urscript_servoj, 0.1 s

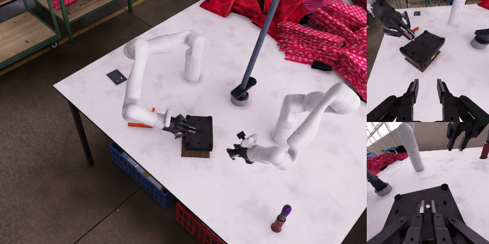R joints -2 70 -42 64 -20 83 101, 461 26 160, -65 63 -43, 75 61 -26, 11. L joints -50 40 -44 106 -20 63 122, 420 264 201, -13 -73 -67, -98 18 0, 37. Camera 1298 722 1573, -47 -42 -78, -69 72 3
servoj([-0.0421, 1.2172, -0.7367, 1.1118, -0.3404, 1.4467, 1.7658]) # right
rq_move(223) # right
servoj([-0.8801, 0.6987, -0.7612, 1.8463, -0.3504, 1.1004, 2.1343]) # left
rq_move(144) # left

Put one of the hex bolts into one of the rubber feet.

servoj([0.0559, 1.3118, -0.7860, 0.9585, -0.3328, 1.5338, 1.8311]) # right
rq_move(236) # right
servoj([-0.8809, 0.6992, -0.7614, 1.8465, -0.3509, 1.1004, 2.1352]) # left
